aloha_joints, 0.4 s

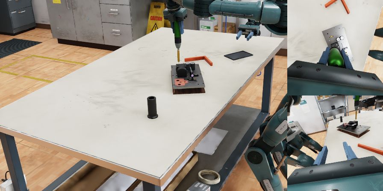R joints 20 71 -45 81 -24 80 -115, 374 -313 144, 2 98 -21, 100 -2 1, 51. L joints 95 15 -92 54 -74 84 125, 593 64 266, -3 -26 -97, -100 7 1, 34. Torso joints 410. Base. Camera -252 1719 776, 50 -76 -42, -85 -52 -7
[1.662, 0.267, -1.601, 0.949, -1.283, 1.473, 2.181, 0.31, 0.344, 1.241, -0.786, 1.406, -0.413, 1.397, -2.003, 0.46, 0.410, 0.000, 0.000, 0.000]

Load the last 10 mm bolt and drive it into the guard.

[1.649, 0.271, -1.605, 0.952, -1.289, 1.460, 2.177, 0.00, 0.343, 1.241, -0.786, 1.405, -0.413, 1.397, -2.004, 0.46, 0.410, 0.000, 0.000, 0.000]
